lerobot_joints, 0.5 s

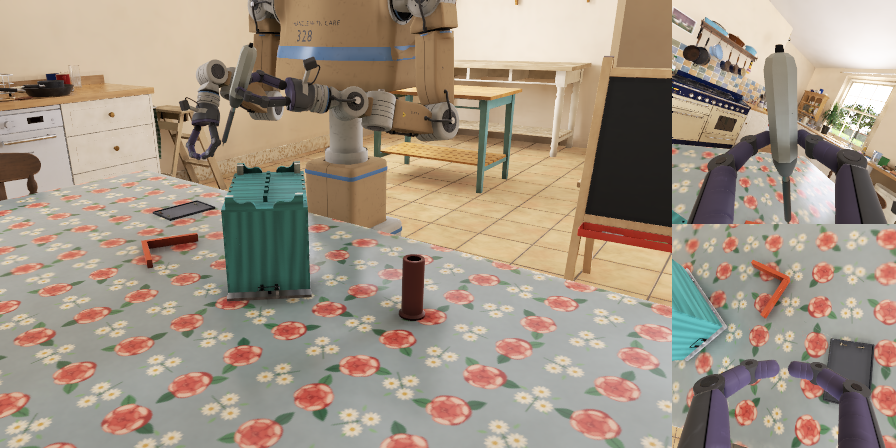R joints 3 -1 -20 118 31 -95 78, 396 -174 172, 41 20 -89, 6 -98 -19, 8, tips 0 -13 130, 0 12 130. L joints 2 10 -8 111 -21 -4 135, 507 138 387, 84 -51 21, -54 -71 45, 23, tips 0 20 145, 0 -20 146. Torso joints 606. Base. Camera 1268 1015 494, -72 -61 -33, -64 77 -1
{"right_j1.pos": 3.3, "right_j2.pos": -1.0, "right_j3.pos": -19.9, "right_j4.pos": 118.5, "right_j5.pos": 31.4, "right_j6.pos": -95.3, "right_j7.pos": 78.3, "right_grip.pos": 7, "right_thumb_x.pos": 0.0, "right_thumb_y.pos": -12.9, "right_thumb_z.pos": 130.2, "right_index_x.pos": 0.0, "right_index_y.pos": 11.9, "right_index_z.pos": 130.5, "left_j1.pos": 2.1, "left_j2.pos": 10.0, "left_j3.pos": -7.8, "left_j4.pos": 111.2, "left_j5.pos": -20.6, "left_j6.pos": -4.3, "left_j7.pos": 135.0, "left_grip.pos": 18, "left_thumb_x.pos": 0.0, "left_thumb_y.pos": 20.1, "left_thumb_z.pos": 145.2, "left_index_x.pos": 0.0, "left_index_y.pos": -19.7, "left_index_z.pos": 146.2, "t1.pos": 606.2, "forward.pos": 0.0, "left.pos": 0.0, "turn_left.pos": 0.0}

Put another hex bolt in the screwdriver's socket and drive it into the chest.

{"right_j1.pos": 0.9, "right_j2.pos": 3.1, "right_j3.pos": -13.2, "right_j4.pos": 111.1, "right_j5.pos": 41.1, "right_j6.pos": -99.1, "right_j7.pos": 95.1, "right_grip.pos": 7, "right_thumb_x.pos": 0.0, "right_thumb_y.pos": -13.1, "right_thumb_z.pos": 130.1, "right_index_x.pos": 0.0, "right_index_y.pos": 12.0, "right_index_z.pos": 130.4, "left_j1.pos": -0.9, "left_j2.pos": 20.4, "left_j3.pos": -0.7, "left_j4.pos": 112.8, "left_j5.pos": -22.4, "left_j6.pos": 1.6, "left_j7.pos": 132.6, "left_grip.pos": 7, "left_thumb_x.pos": 0.0, "left_thumb_y.pos": -5.1, "left_thumb_z.pos": 134.0, "left_index_x.pos": 0.0, "left_index_y.pos": 20.2, "left_index_z.pos": 123.3, "t1.pos": 606.3, "forward.pos": 0.0, "left.pos": 0.0, "turn_left.pos": 0.0}
